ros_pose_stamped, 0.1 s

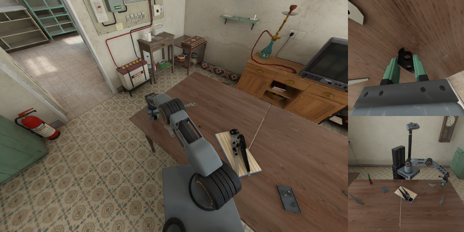R 618 231 39, -1 -2 -100, -6 100 -2, 33. Base. Camera 15 157 779, 61 -8 -78, -13 -99 0
pose: {position: {x: 0.6178, y: 0.2308, z: 0.0392}, orientation: {x: 0.031, y: -0.999, z: 0.009, w: 0.003}}
gripper: {position: 0.0333}
base: {forward: 0.0000, left: 0.0000, turn_left: 0.000}

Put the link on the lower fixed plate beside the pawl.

pose: {position: {x: 0.6114, y: 0.2207, z: 0.0681}, orientation: {x: 0.010, y: -1.000, z: 0.009, w: 0.003}}
gripper: {position: 0.0000}
base: {forward: -0.0001, left: 0.0000, turn_left: 0.000}
